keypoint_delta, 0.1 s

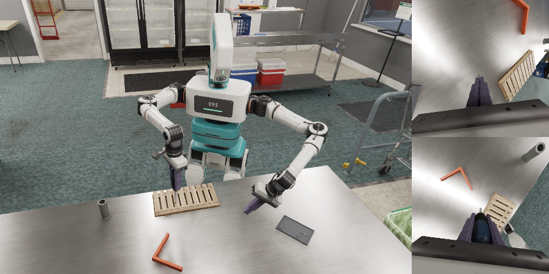R -107 813 860, 0 100 -1, -55 1 83, 30. L 215 962 854, -50 86 13, -85 -51 12, 2. Base. Camera 1035, 2 55 83, 100 -3 0

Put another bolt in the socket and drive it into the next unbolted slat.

R500499500483500525517499475 L465507496480480511468479504 B500500500
